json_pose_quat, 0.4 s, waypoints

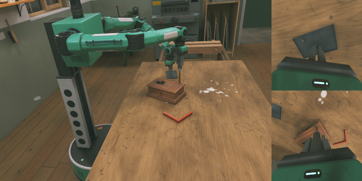R 701 61 258, 0 0 -100, 65 -76 0, 35. L 612 411 28, 0 0 -100, -35 -94 0, 8. Base. Camera 738 -1306 801, -23 85 -48, 97 21 -10
{"right": {"position": [0.701, 0.061, 0.258], "rotation": [0.002, 0.939, 0.345, 0.000], "gripper": 0.035}, "left": {"position": [0.612, 0.411, 0.028], "rotation": [0.001, -0.984, 0.177, -0.001], "gripper": 0.008}, "base": [0.000, 0.000, 0.000]}

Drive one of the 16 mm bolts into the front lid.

{"right": {"position": [0.701, 0.061, 0.253], "rotation": [-0.002, 0.939, 0.345, 0.001], "gripper": 0.025}, "left": {"position": [0.613, 0.411, 0.027], "rotation": [0.001, -0.984, 0.177, 0.000], "gripper": 0.009}}
